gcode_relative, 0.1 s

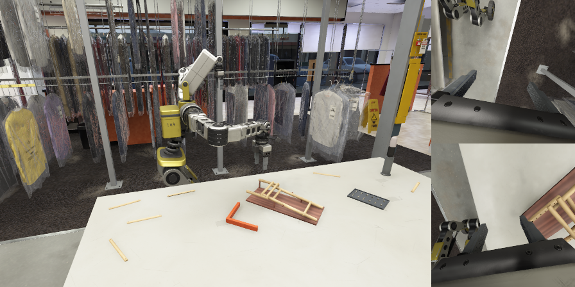R 356 -392 105, 1 1 -100, 12 -99 -1, 70. L 362 439 415, 0 0 -100, -1 100 0, 110. Base. Camera -145 -1431 630, 23 91 -34, 97 -25 -2

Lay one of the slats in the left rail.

M100 (base) -28.4 0.0 0.1
